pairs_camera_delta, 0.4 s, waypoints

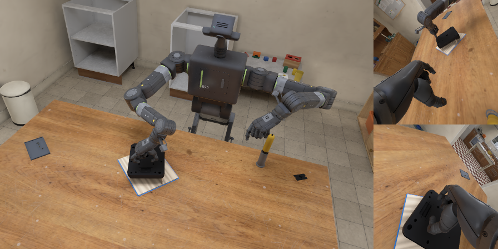R -192 177 1313, 0 75 66, -99 10 -11, 30, tips 16 16 107, 16 78 108, 6 44 74, -10 40 66, -22 39 60. L 315 56 1269, -9 77 64, 97 -9 24, 52, tips 15 -1 124, 15 -92 125, 7 -44 74, -10 -40 66, -21 -39 59. Base. Camera 1126, 7 -76 -65

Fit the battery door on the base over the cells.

R: position x=-2 y=-54 z=+8 rotation rx=+10.4 ry=-8.3 rz=-26.0 grip=+1 thumb thumb_x=+0 thumb_y=+0 thumb_z=+0 index index_x=+0 index_y=+0 index_z=+0 middle middle_x=+0 middle_y=+0 middle_z=+0 ring ring_x=+0 ring_y=+0 ring_z=+0 little little_x=+0 little_y=+0 little_z=+0 | L: position x=+0 y=+0 z=+0 rotation rx=-0.1 ry=+0.0 rz=+0.0 grip=+1 thumb thumb_x=+0 thumb_y=+1 thumb_z=+0 index index_x=+0 index_y=+0 index_z=+0 middle middle_x=+0 middle_y=+0 middle_z=+0 ring ring_x=+0 ring_y=+0 ring_z=+0 little little_x=+0 little_y=+0 little_z=+0 | base forward=+0 left=+0 turn_left=+0.0
